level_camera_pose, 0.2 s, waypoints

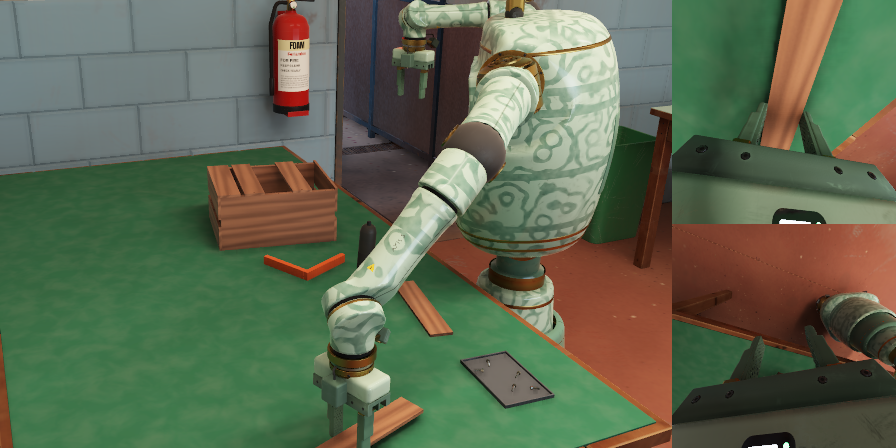R 224 464 2172, 0 100 0, 84 0 -55, 57. L 36 713 938, 0 100 0, 70 0 -71, 46. Base. Camera 741, 1 37 93, 100 -2 0
R556616793500600500584500445057 L509678484500600500570500429046 B500500500

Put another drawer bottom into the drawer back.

L509669485500600500570500429039
